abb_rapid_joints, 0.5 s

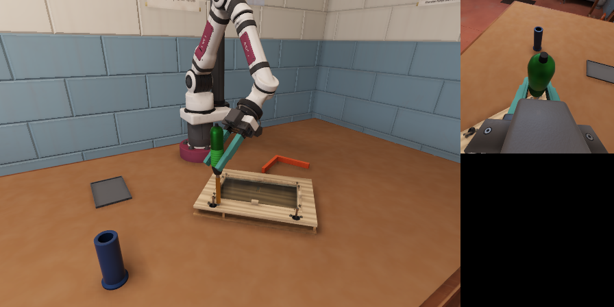R joints -5 28 120 -87 60 123, 387 -142 158, 19 -72 -66, -97 -25 -2, 31. Camera 873 -397 426, -78 48 -40, 52 86 2
MoveAbsJ [-5.5,28.1,120.1,-87.4,59.7,123.3], vmax, fine, tool0;
g_MoveTo 31.2;

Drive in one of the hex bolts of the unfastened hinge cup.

MoveAbsJ [-5.4,28.5,119.6,-87.1,60.3,122.1], vmax, fine, tool0;
g_MoveTo 0.0;
